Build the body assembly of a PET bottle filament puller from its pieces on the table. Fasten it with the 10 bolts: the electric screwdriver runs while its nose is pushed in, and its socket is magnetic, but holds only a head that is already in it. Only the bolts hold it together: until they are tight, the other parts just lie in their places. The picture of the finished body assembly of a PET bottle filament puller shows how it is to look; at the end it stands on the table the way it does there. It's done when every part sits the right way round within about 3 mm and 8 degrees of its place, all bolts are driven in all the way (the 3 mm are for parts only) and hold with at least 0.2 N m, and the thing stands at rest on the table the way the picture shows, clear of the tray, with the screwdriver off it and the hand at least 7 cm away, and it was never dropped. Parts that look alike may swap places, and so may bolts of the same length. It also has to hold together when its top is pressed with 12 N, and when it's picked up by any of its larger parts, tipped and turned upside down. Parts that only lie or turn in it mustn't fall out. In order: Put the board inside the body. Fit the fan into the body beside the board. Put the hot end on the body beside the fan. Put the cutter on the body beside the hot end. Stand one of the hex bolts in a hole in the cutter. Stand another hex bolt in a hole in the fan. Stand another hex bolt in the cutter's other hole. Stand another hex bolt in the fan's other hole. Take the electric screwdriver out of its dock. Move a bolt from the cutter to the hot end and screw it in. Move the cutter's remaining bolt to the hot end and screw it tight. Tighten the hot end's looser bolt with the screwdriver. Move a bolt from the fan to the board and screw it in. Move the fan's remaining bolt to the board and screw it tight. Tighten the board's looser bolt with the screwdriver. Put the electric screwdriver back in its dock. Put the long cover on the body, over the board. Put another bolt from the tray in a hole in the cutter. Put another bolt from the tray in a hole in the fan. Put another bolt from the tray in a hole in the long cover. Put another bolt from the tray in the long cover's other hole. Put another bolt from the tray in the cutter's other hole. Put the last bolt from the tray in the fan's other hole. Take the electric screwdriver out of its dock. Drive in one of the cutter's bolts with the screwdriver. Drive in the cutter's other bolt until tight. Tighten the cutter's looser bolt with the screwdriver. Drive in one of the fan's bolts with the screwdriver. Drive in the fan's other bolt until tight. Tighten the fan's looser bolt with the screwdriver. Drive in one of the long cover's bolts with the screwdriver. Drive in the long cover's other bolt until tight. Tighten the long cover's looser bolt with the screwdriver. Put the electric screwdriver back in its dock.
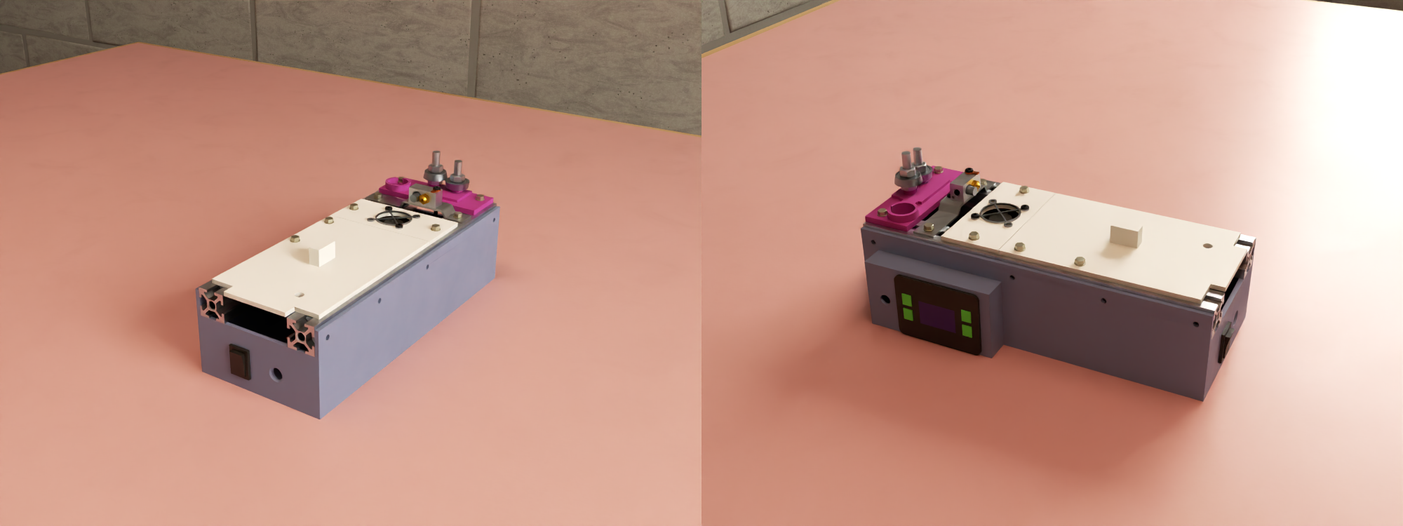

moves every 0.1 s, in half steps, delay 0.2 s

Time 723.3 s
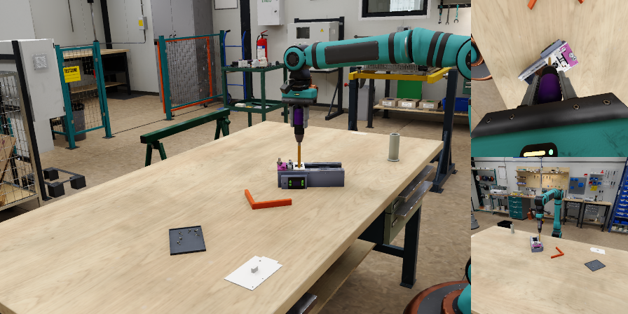C517 R548593633499600499411499545035

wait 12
R501492497
R501488497
R501486497
R501484497
R501484497
R502474499498502501500
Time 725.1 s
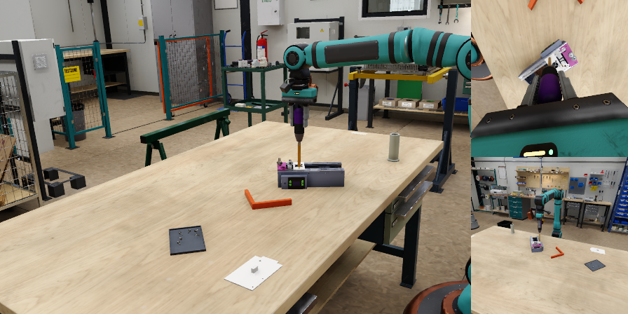C517 R548592633499600499411499545035

R504460500498508501500
R511452503500522500500
R522458507502542499500
R531472510502564499500
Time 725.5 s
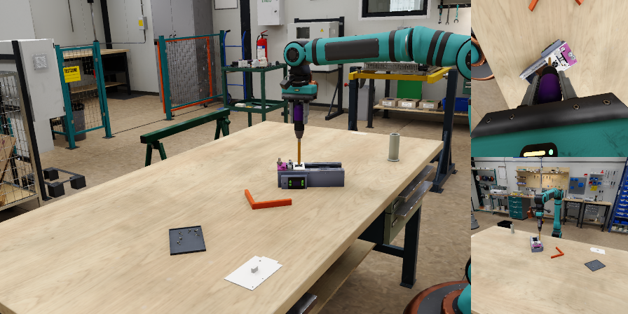C517 R548589633498600498411499546035

R539486512500580500500
R543498514501588502500
R544506514501590501500
R539516511502582501500
